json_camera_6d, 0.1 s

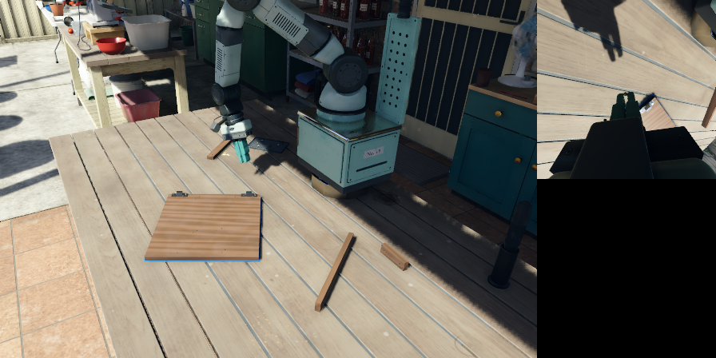R -80 -69 1431, 24 93 27, 85 -7 -52, 6. Camera 729, 0 -87 -49
{"arm": {"position": [-0.080, -0.069, 1.431], "rotation": [0.471, -0.353, 0.808, 0.848, -0.070, -0.525], "gripper": 0.006}}

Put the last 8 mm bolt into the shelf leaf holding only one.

{"arm": {"position": [-0.086, -0.042, 1.386], "rotation": [0.647, -0.398, 0.651, 0.746, 0.153, -0.648], "gripper": 0.000}}
